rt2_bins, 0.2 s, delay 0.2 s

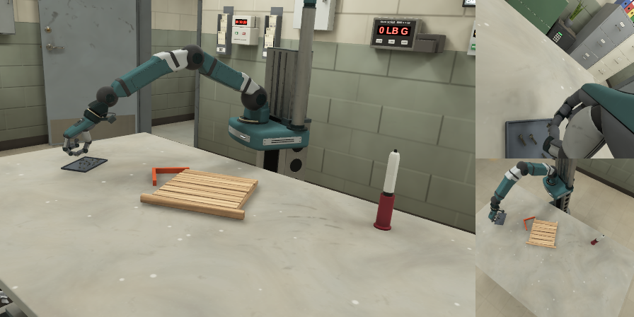R 798 93 45, 2 -1 -100, 99 13 2, 0, tips 18 40 106, 19 53 107, 6 45 63. Base. Camera 905 1599 501, -42 -86 -29, -90 42 6

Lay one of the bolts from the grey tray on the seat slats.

0 110 155 131 128 129 137 255 128 128 128 129 127 127 128 128 128 128 128 128
